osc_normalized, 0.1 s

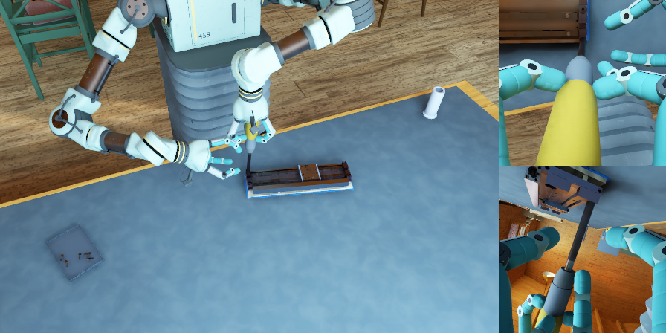R 401 -67 88, 8 89 -45, -97 18 17, 50, tips 0 -33 147, 29 16 146, -28 16 147. L 409 -21 171, -4 -1 -100, 26 -97 0, 26, tips 0 19 128, 24 -11 131, -18 -6 128. Base. Camera 1218 -331 986, -63 24 -73, 36 93 0

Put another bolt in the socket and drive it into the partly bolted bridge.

[0.000, 0.000, 0.000, 0.000, 0.000, 0.000, 0.30, 0.000, 0.000, 0.000, 0.000, 0.000, 0.000, 0.000, 0.000, 0.000, -0.013, -0.007, 0.000, 0.001, -0.009, -0.005, 0.84, 0.000, 0.000, 0.000, 0.000, 0.000, 0.000, 0.000, 0.000, 0.000, 0.000, 0.000, 0.000]
